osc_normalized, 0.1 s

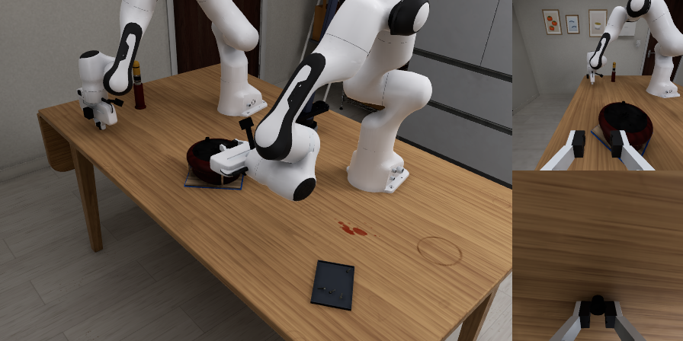R 586 -534 20, 1 0 -100, -12 99 0, 15. L 530 205 229, 0 -100 -1, -100 0 0, 27. Camera 1236 1090 859, -57 -63 -53, -75 66 3

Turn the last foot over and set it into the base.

[-0.002, 0.023, 0.052, 0.000, 0.001, -0.006, 0.74, 0.001, -0.082, -0.001, 0.000, 0.000, 0.000, 0.32]
